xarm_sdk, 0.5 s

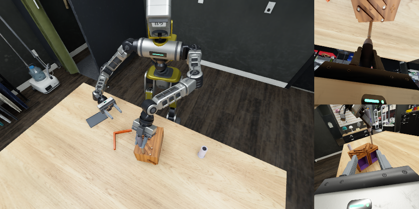R 510 -176 223, 50 86 -9, 87 -50 0, 56. L 683 50 276, 53 -15 -83, 26 96 0, 29. Base. Camera 969 240 1000, -60 -18 -78, -25 97 -3
right.set_servo_cartesian([509.9, -176.3, 223.3, 179.4, -85.0, 60.5])
right.set_gripper_position(430)
left.set_servo_cartesian([682.6, 50.1, 276.0, -179.9, 33.5, 164.7])
left.set_gripper_position(227)
base.move(0.0, 0.0, 0.0)

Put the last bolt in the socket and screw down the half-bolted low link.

right.set_servo_cartesian([509.7, -176.3, 223.4, 179.7, -85.0, 60.3])
left.set_servo_cartesian([682.4, 49.9, 268.7, -180.1, 33.7, 164.6])
left.set_gripper_position(151)
